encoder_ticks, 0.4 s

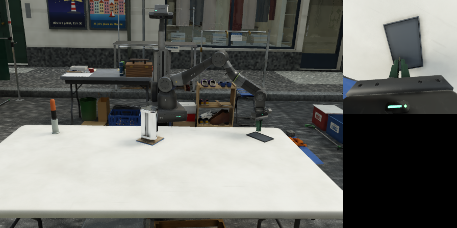R joints -54 68 51 -3 58 39, 529 510 800, 7 2 -100, 27 -96 0, 6. Torso joints 445. Base. Camera 2241 -546 1518, -92 25 -31, 25 97 2
1438,2817,2624,2013,2711,2494,6,445,0,0,2048

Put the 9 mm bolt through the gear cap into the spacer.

1439,2814,2628,2013,2708,2493,0,445,-15,-64,2048
